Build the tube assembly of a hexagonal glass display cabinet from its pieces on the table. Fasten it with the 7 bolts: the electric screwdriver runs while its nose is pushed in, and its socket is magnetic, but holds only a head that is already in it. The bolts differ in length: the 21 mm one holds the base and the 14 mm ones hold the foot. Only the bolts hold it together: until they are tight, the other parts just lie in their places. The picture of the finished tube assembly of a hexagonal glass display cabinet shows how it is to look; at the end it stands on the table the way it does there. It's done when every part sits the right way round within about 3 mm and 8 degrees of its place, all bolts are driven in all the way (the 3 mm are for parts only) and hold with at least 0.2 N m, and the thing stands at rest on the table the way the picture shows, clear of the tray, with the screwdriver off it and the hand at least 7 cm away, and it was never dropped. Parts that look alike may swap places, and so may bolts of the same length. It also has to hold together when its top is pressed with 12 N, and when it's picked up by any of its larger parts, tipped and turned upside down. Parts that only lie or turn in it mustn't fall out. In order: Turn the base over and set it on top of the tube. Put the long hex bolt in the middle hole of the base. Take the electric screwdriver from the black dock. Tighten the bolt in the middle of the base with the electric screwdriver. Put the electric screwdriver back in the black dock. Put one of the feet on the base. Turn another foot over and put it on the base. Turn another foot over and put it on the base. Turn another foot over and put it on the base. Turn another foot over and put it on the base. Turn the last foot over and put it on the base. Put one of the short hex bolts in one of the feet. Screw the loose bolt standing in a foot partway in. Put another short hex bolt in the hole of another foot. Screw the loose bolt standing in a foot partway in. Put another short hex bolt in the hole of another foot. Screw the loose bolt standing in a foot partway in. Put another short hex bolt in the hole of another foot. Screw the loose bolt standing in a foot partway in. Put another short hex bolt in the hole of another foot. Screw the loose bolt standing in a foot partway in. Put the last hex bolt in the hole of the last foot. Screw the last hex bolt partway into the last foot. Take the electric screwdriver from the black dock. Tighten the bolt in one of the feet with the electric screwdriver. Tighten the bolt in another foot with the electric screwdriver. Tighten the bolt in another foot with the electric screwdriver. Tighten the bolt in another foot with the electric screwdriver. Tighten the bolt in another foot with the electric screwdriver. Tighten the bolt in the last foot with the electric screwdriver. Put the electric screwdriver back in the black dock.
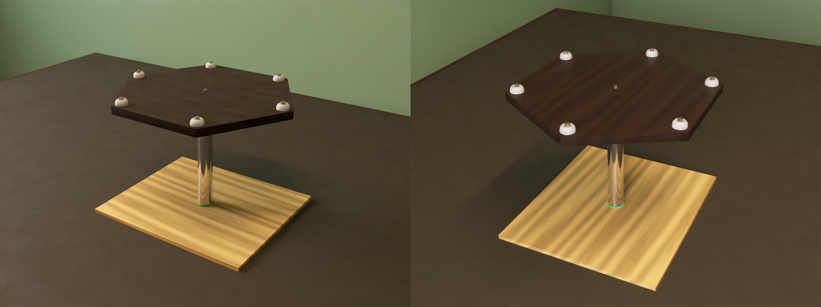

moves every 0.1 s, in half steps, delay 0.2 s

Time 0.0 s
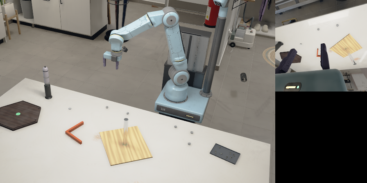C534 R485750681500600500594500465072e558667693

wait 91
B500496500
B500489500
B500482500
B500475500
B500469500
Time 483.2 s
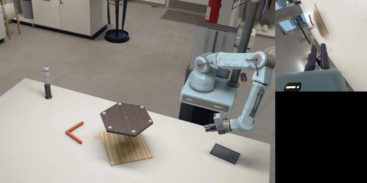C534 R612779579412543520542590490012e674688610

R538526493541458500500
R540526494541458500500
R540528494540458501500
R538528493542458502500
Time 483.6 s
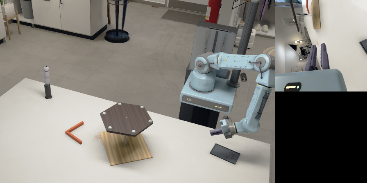C534 R619784577409540505540586531012e680692612

R540528494542456502500
R541528495542456502500
R541530495539458503500
R540530494538458505500
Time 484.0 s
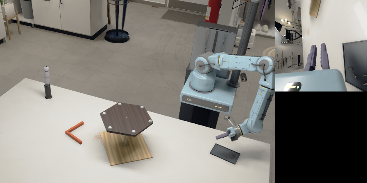C534 R628790576409541488523571567012e685695614

R541530495540456506500
R544530494541456504500
R544532494538458505500
R543532496538456505500
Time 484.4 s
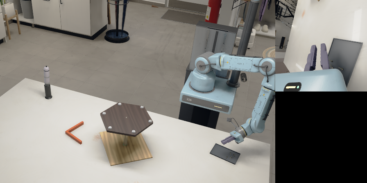C534 R637797575415544472495546588012e690698617

R545532497537456507500
R543532496535458507500
R539534496531462505500
R531532497523470503500
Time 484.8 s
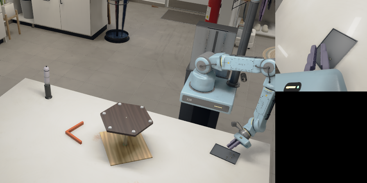C534 R646804574424551460464519592012e693700619

R518526496515482501500
R508518498506492501500
R503510499
hold
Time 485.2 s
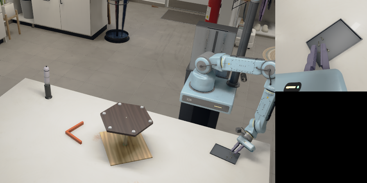C534 R653810573432557454444501583012e695703620

R500500500501500498500
hold
hold
hold
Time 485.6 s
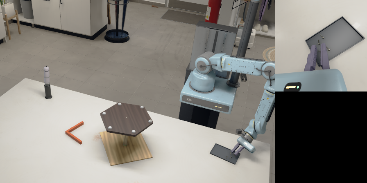C534 R653812573432557453443500582012e695704619

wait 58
R498502499
R494504494
R489508487
R486510483
R487512486
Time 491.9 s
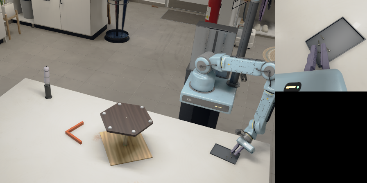C534 R653812572433557453443500582012e695705619

R491512491
R497508496
hold
hold
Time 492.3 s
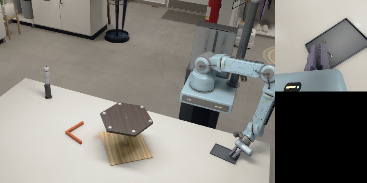C534 R650815569432557454444500583012e694708616

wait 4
R500502500
R500504500
R500506500
R500506500
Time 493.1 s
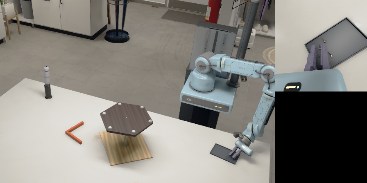C534 R650815569433557454443500582012e694708616

R500506500
R500506500
R500500500
hold
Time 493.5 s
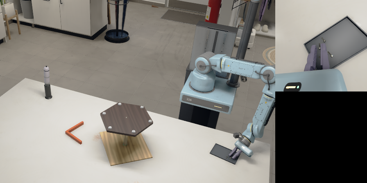C534 R650816569432557453443500583012e694709616

hold
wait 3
R500500500500500500488
hold
hold
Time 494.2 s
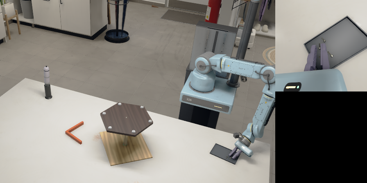C534 R650816569433557453443500582012e694709616

hold
hold
hold
hold
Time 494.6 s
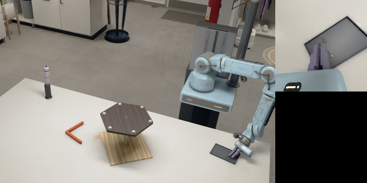C534 R650816569433557453443500582006e694709616

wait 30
R500490500
R498476499
R500468500
R501466498
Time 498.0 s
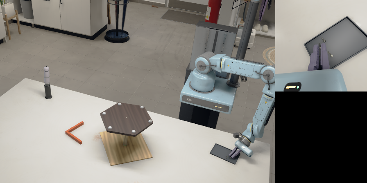C534 R650815569433557454443500582006e694708616

R500474500
R500488500499500502500
hold
hold
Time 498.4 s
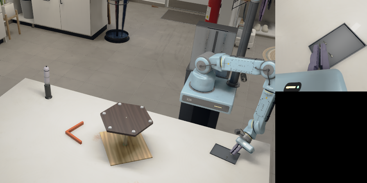C534 R650809569433557453443500582006e693702618

hold
hold
B500499500
B500493500
B500483500
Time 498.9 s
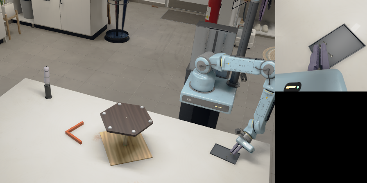C534 R650808569432557453443500582006e693702618

R497500501 B500473500
B501464500
B501456500
B500449500
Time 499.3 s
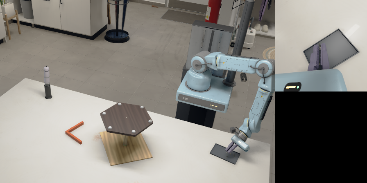C534 R643808572432557453443500582006e687702620

B500444500
B501439499
B501436499
B500434500
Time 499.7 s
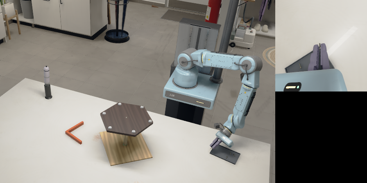C534 R621808580432557453443500582006e667702628

B500433500
B501435500
B501438500
B500442500
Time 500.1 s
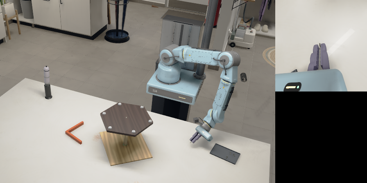C534 R594808590432557453443500582006e640702637

B500447499
B501455499
B501464500
B500472500
